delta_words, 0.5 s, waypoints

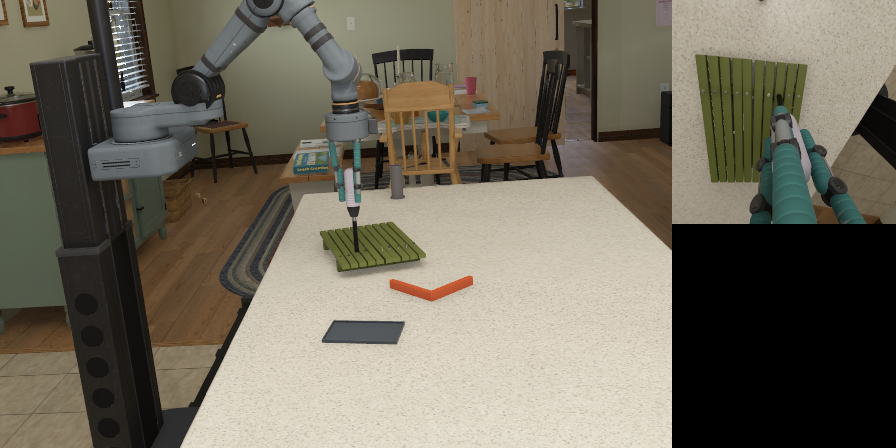R 1 446 1840, 0 100 -1, -51 -1 -86, 33. Base. Camera 631, -2 27 96, 100 8 0

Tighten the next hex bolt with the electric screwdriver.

R down 5 away 1 tipaway 0 close 33 B500500500
